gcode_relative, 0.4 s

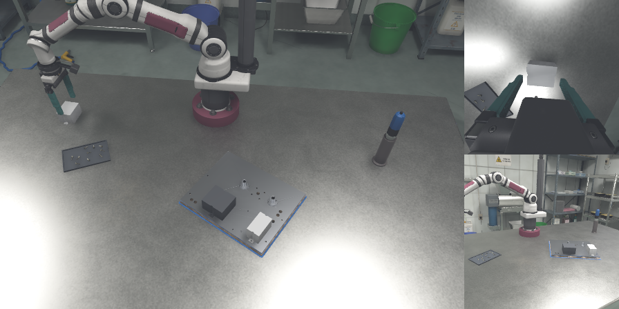R 83 -516 67, 0 0 -100, -100 9 0, 79. Camera 1034 167 965, -65 -7 -76, -10 99 0

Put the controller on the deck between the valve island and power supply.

G91 G1 X-0.1 Y-2.1 Z-2.2 A0.2 B-0.1 C-0.2 S79.2
